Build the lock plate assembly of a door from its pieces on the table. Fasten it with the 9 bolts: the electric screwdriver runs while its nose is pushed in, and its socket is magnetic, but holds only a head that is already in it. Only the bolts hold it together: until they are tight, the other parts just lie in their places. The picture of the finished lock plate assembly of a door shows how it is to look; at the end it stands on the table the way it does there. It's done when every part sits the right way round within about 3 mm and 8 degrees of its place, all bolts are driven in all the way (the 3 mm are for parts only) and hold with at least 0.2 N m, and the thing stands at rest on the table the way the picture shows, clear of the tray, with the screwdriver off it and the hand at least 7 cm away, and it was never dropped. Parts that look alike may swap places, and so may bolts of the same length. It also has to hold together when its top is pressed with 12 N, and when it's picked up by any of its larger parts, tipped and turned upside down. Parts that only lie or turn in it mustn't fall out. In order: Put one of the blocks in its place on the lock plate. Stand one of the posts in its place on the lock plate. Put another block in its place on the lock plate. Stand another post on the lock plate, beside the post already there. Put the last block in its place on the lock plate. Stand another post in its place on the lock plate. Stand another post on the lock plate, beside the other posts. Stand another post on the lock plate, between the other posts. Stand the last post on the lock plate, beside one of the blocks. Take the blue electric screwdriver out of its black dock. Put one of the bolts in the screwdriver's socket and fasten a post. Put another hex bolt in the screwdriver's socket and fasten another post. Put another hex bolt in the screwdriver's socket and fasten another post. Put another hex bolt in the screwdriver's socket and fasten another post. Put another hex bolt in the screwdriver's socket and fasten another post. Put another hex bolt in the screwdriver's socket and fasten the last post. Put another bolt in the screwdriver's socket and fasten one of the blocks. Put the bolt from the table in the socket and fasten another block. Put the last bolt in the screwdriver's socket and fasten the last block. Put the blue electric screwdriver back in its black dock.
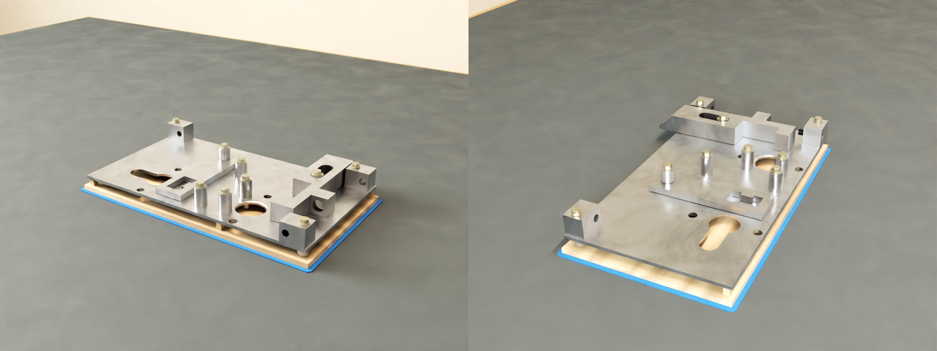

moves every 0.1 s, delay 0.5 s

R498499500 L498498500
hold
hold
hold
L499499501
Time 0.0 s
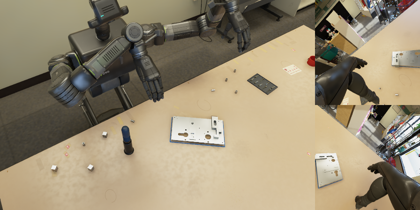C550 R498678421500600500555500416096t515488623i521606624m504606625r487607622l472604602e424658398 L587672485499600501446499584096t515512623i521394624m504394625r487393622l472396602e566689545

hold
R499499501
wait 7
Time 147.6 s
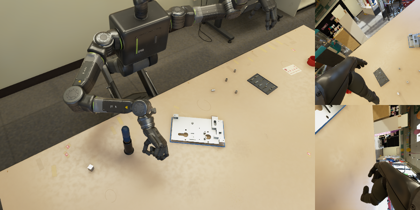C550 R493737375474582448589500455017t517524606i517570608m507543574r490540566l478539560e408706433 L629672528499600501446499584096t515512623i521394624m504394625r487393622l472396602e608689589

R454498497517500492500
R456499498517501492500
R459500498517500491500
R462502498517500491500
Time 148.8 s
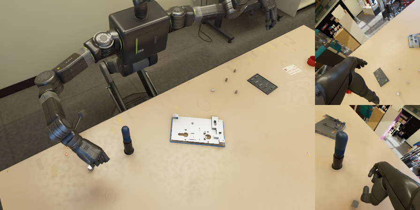C550 R439737375509598516589499455017t516524606i517570608m507543574r490540566l478539560e383699446 L629672528499600501446499584096t515512623i521394624m504394625r487393622l472396602e608689589

R496532502
R499528501502500500500
R500522501
R500514501
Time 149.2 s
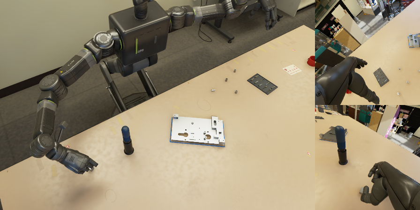C550 R429747375519591536589499455017t516524606i517570608m507543574r490540566l478539560e389703442 L628672528499600501446499584096t515512623i521394624m504394625r487393622l472396602e608689589

R500505501
hold
hold
hold
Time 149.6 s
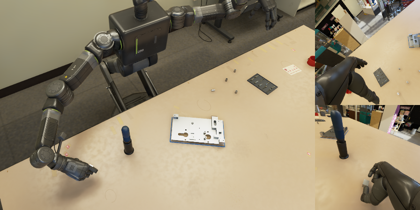C550 R428759376521589541589500455017t516524606i517570608m507543574r490540566l478539560e394709440 L628672528499600501446499584096t515512623i521394624m504394625r487393622l472396602e608689589

hold
hold
hold
hold
hold
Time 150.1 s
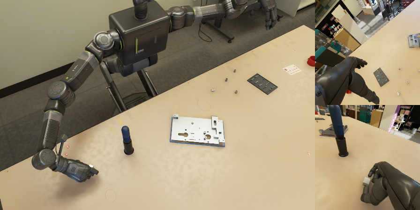C550 R428761376520589541589500455017t516524606i517570608m507543574r490540566l478539560e394709440 L628672528499600501446499584096t515512623i521394624m504394625r487393622l472396602e608689589

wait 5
R500500501500499500500
R501503501
R502505501
R501506501
R500504501
hold
hold
Rt501502500i501497500
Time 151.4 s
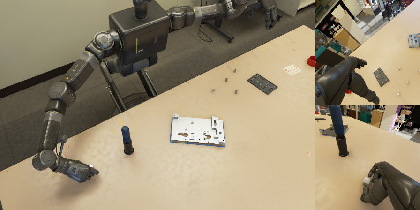C550 R428762376520589541590500456017t516524606i517570608m507543574r490540566l478539560e395710440 L629672528499600501446499584096t515512623i521394624m504394625r487393622l472396602e608689589

Rt501505500i501495500
Ri501495500
Ri500495500
Ri500495500
Rt500501500i500495500
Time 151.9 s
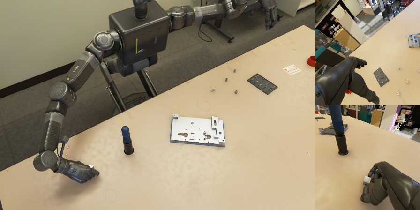C550 R429764376520589541590500456017t517524606i517570608m507543574r490540566l478539560e396710439 L628672528499600501446499584096t515512623i521394624m504394625r487393622l472396602e608689589

Rt500502500i501495500
Rt500504500i500500499
R500499501t500501499i500498498
Rt501504498i501495497m500500498r500500498l501500498
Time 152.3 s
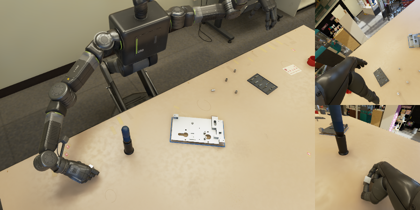C550 R429764376520589541590500456009t517529606i518563608m507543574r490540566l478539560e396710439 L629672528499600501446499584096t515512623i521394624m504394625r487393622l472396602e608689589

Rt501506497i502492496m500500497r500500497l501500497
Rm500500497
Rt500507497i501491496m500500497r500500497l501500497
Rm500500497r500500497
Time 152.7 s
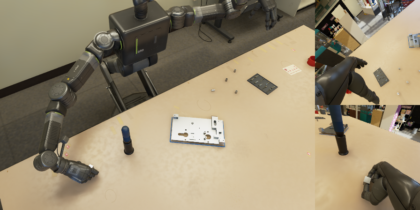C550 R429764376520589541590500456007t517530607i518560608m507543574r490540566l478539560e396710439 L629672528499600501446499584096t515512623i521394624m504394625r487393622l472396602e608689589

Rm500500497l501500498
Rm500500497r500501497l500500498
Rm500500497l500500498
Rm500500497r500501497l500500498
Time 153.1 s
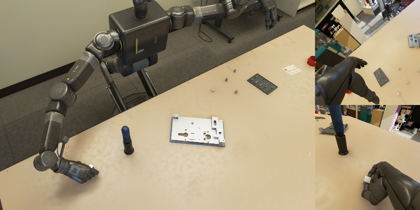C550 R429764376520589541590500456005t518532606i519560608m507544571r490540563l479539557e396710440 L629672528499600501446499584096t515512623i521394624m504394625r487393622l472396602e608689589

Rm500500497l500501498
Rr500501498
Rm500501498
Rr500501499l500501499
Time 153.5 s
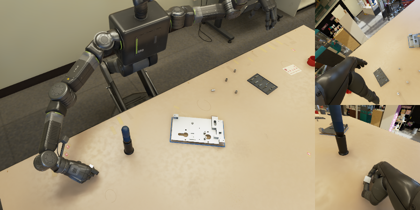C550 R429764376520589541590500456005t518532606i518560608m507544567r490541559l479539554e396710439 L629672528499600501446499584096t515512623i521394624m504394625r487393622l472396602e608689589

Rm500501499r499501499
Rl500501499
hold
Rl500501500
R500496500r500501500
R499490501
R500483502499498500500
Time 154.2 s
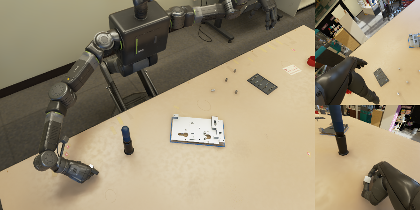C550 R429764376520589541590500456006t518532606i518561608m507545563r490542556l478541551e396710440 L629672528499600501446499584096t515512623i521394624m504394625r487393622l472396602e608689589

R500478504496496501500
R501477508493493502500
R502480516491490504500
R504485522489488504500
R505489526488487504500
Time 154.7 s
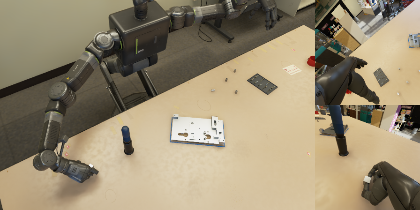C550 R429760376520589541590500457006t518532606i518561608m507545563r490543556l478542551e394709440 L628672528499600501446499584096t515512623i521394624m504394625r487393622l472396602e608689589

R506491527487487503500
R508492528487486502500
R509492529487486501500
R509493529487486501500
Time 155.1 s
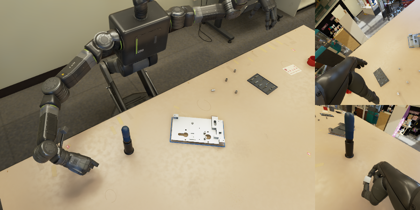C550 R429753380511594533594500467006t518532606i518561608m507545563r490543556l478542551e388706443 L628672528499600501446499584096t515512623i521394624m504394625r487393622l472396602e608689589

R510494528487487501500
R513496528487487500500
R514497527487487499500
R515497525487486498500
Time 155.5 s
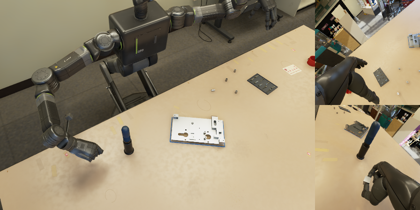C550 R432751390502599516599500486006t518532606i518560608m507545563r490543556l478542551e377700452 L628672528499600501446499584096t515512623i521394624m504394625r487393622l472396602e608689589

R517497523487486497500
R518498521487487497500
R519498520487487497500
R522498519488486496500t499506497
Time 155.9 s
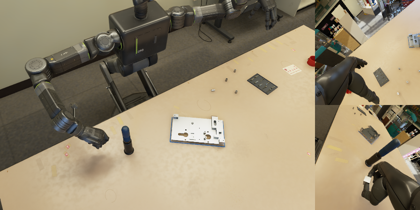C550 R437749403500600493600501508005t518532606i518560608m507545563r490543556l478542551e368690462 L628672528499600501446499584096t515512623i521394624m504394625r487393622l472396602e608689589

R524499518488486495500
R524501515488486494500
R525501512488487494500
R528502510488487493500
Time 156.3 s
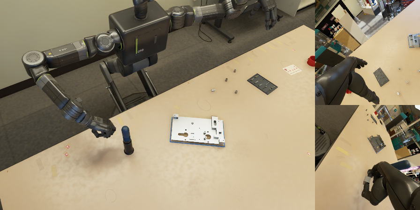C550 R444748410505597477597501525005t518532606i518560608m507545563r490543556l478542551e366686465 L628672528499600501446499584096t515512623i521394624m504394625r487393622l472396602e608689589

R530503508488486493500
R531505505489486492500
R532506503490487492500
R532508502490487491500
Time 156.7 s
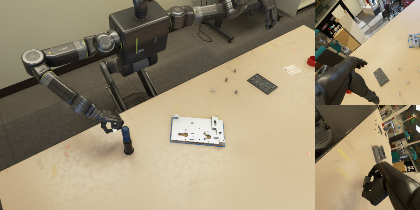C550 R456748417520590460589501546005t518532606i518560608m507545563r490543556l478542551e365686466 L628672528499600501446499584096t515512623i521394624m504394625r487393622l472396602e608689589

R529511500490488492500
R523516498492490493500
R515518498495492494500e511514489
R507518499
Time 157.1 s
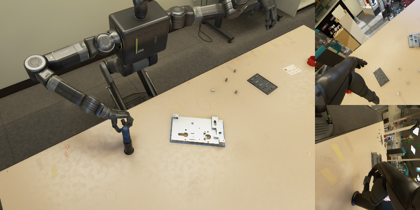C550 R469750419538579452578500563005t518532606i518560608m507545563r490543556l478542551e369692461 L628672528499600501446499584096t515512623i521394624m504394625r487393622l472396602e608689589

R502513500499499499500
hold
hold
R499499500
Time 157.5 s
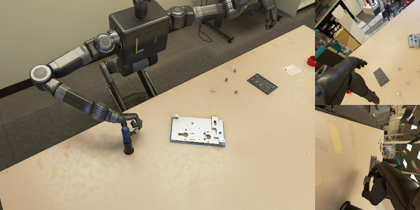C550 R480756419553569451567501574005t518532606i518560608m507545563r490543556l478542551e374700455 L629672528499600501446499584096t515512623i521394624m504394625r487393622l472396602e608689589

hold
hold
R499500501
R499502501
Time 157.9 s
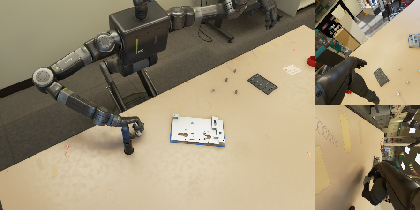C550 R481760418554568451567501575005t518532606i518560608m507545563r490543556l478542551e375701454 L629672528499600501446499584096t515512623i521394624m504394625r487393622l472396602e609689588

R499504501
R500504500
R500504500t500504498i501494497
Rt500501500i500498500
R500500501t500499500i500501500
Rt500498500i500502500
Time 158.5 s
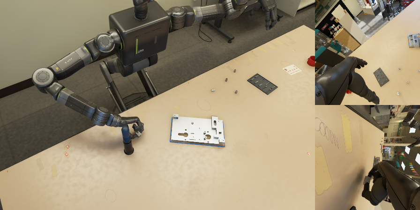C550 R481761419554568451567501575005t518532606i518560608m507545563r490543556l478542551e375701454 L629672528499600501446499584096t515512623i521394624m504394625r487393622l472396602e609689588

Rt500497500i500502499
Rt500497500i500502499
Rt499493501i499507499m500499503r500499502l500499501
Rt499496500i499506500m500499507r500500504l501498505
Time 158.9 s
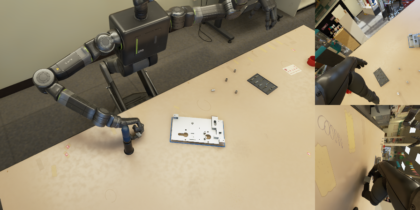C550 R481762418554568451567501575006t518532607i518561609m507545563r490543556l478542551e375702454 L629672528499600501446499584096t515512623i521394624m504394625r487393622l472396602e609689588

Rm500498507r500499504l501499503
Ri500501500m500500506l501499505
Rm499500505r500497504l501499504
Rr500498504
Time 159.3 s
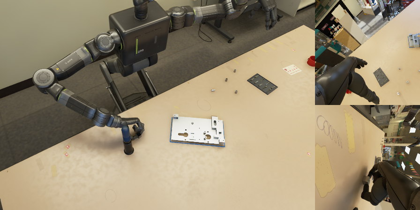C550 R481762419554568451567501575012t518527607i518565608m507545563r490543556l478542551e375702454 L629672528499600501446499584096t515512623i521394624m504394625r487393622l472396602e609689588

Rr500499504l500499502
Rm500500501l500500501
Rr500500502l500500501
hold
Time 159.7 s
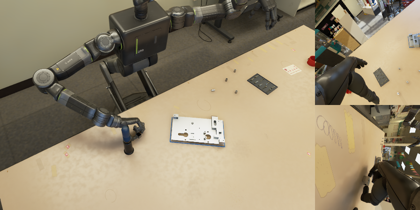C550 R481762419554568451567501575016t517525606i517569608m507543572r490541561l479540557e375702454 L629672528499600501446499584096t515512623i521394624m504394625r487393622l472396602e609689588

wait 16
Li499500500m500513500r500505501
Li496500500m500539491r500528499l501515506
Li495500500m501556468r501560478l505546502
Li495500500m502546454r502559452l507563477
Lm502523460r504534448l506547454
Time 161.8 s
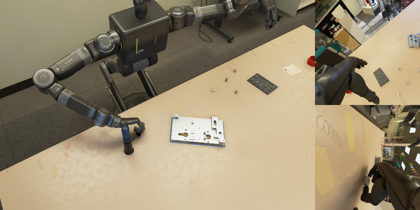C550 R481762419554568451567501575016t517525606i517569608m506543574r490540566l479539560e375702454 L629672528499600501446499584096t515512623i521394624m504394625r487393622l472396602e609689588

Lm501506479l504519458
Li500499500l500500480
Lr500499497l501500496
Lr500500499l501500498
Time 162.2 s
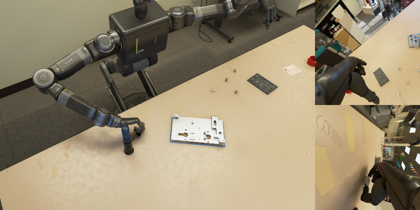C550 R481762419554568451567501575016t517525606i517569608m506543574r490540566l479539560e375702454 L629672528499600501446499584074t515512623i516395624m505451596r488452600l475443603e609689588

Lr500500499l501500498
R500498500 Ll500499497
R499491500 Ll500500499
R499481501 Ll500500499
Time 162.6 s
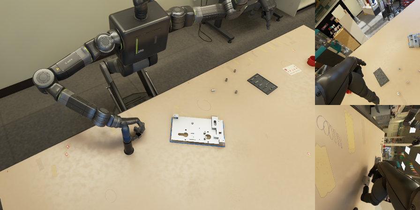C550 R481762419554568451567501575016t517525606i517569608m506543574r490540566l479539560e375702454 L629672528499600501446499584072t515512623i515394624m506456575r490460567l478461562e609689588

R498471501
R498463500500502500500 L498499500t500498501i500502501
R499456500501504501500 L492499496500501500500t500493501i500508501e499496502
R499450500502507502500 L485498490500502500500t500488501i500512501e499494502
R498449500504512504500 L477498484500503500500t500486501i500512499e500492500
